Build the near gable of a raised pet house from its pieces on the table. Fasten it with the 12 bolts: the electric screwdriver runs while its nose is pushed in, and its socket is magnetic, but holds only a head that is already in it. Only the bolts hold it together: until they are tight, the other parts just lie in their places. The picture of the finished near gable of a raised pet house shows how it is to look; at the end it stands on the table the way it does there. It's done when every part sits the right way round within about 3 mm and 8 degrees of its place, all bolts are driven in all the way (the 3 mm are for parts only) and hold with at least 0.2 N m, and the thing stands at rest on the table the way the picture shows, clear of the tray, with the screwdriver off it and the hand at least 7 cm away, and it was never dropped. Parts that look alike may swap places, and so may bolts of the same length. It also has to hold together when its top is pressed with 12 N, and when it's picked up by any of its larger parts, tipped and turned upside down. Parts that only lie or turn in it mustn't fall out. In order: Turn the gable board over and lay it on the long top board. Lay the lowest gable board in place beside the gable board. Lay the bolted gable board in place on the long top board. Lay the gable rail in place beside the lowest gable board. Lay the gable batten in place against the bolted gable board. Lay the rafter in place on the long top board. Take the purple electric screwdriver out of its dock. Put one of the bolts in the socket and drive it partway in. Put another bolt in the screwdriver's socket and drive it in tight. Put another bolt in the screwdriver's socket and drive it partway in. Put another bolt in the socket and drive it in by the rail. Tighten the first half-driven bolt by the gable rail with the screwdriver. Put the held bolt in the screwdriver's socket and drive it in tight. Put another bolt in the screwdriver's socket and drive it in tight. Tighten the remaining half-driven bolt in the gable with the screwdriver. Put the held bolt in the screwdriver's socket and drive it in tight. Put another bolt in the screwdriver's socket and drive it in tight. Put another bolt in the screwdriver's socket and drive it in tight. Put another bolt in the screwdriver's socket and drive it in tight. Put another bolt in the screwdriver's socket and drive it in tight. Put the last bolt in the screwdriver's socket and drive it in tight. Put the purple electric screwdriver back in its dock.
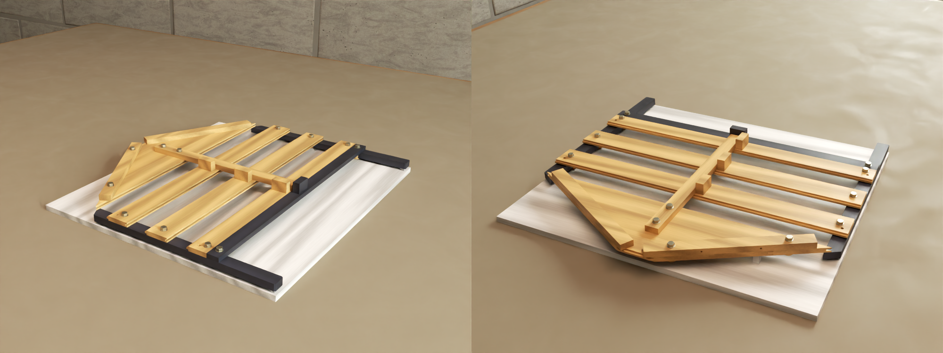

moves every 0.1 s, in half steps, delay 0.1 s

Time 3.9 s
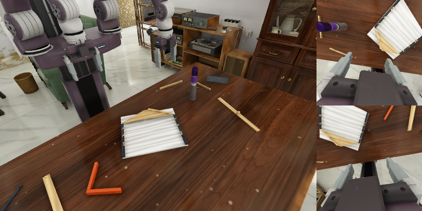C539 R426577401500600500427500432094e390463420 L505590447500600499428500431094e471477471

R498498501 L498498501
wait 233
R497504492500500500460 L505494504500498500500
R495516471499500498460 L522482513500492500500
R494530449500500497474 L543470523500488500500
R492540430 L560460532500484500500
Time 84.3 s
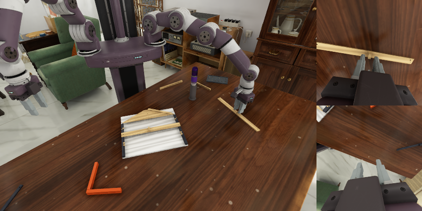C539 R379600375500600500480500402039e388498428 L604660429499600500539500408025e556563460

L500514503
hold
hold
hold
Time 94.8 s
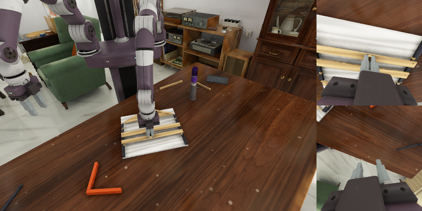C539 R378600375500600500480500402039e388498428 L482657389500600499402500480007e485543430

L502502503
L501504502
hold
hold
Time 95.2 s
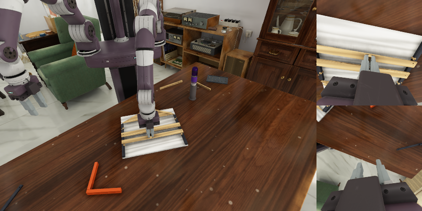C539 R378600375500600500480500402039e388498428 L482658389500600499402500480007e485543429

hold
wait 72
R501500502500500500486 L501504502500500500514
R496516491500504500500 L501504502500500500508
R490538477500510500500 L501500502
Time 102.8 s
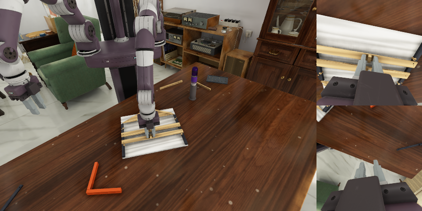C539 R378601374500600500479500402025e388499426 L483658389500600499402500480015e485544429

R486562468500518500500 L502474503
R485578464498522501500 L507446502
R481584459498524501500 L529428505500494500500
R477586457497524500500 L556424510500486500500
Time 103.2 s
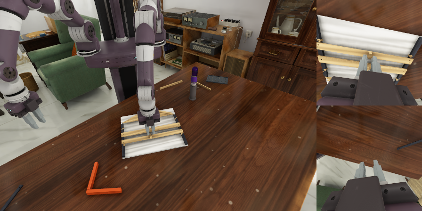C539 R374617366500600501465501406025e385512416 L485649389500600499402500478015e487535431

R476586455497524500500 L580430512500480500500
R477584457498524501500 L592440515500478500500
R477584460498522501500 L595446519500476500500
R477584463497522502500 L594448521503476500500
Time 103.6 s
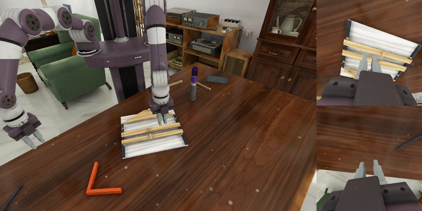C539 R369636356501600502449502414025e381533407 L503636391500600498407499463015e498524436

R481564469496518501500 L592446525503476500500
R487542480497512500500 L589444528502476499500
R492522489498508501500 L588444533502476499500
R495512496 L587446539502474499500
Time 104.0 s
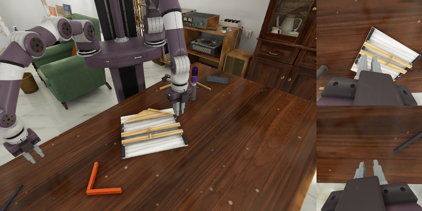C539 R365647351501600501441501419025e379546404 L522624397500600498415499448015e508515443

R497504500 L585448546500474500500
R498502501497502500500 L583448550500476500500
L580448549502476499500
L579446551502474499500
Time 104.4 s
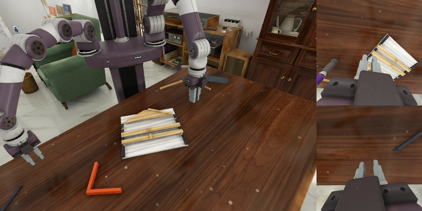C539 R365648351501600500440500420025e378547404 L539614406500600498426499433015e517508452

L576446553502474499500
L571450557502476499500
L556458548502480499500
L537468535502486499500
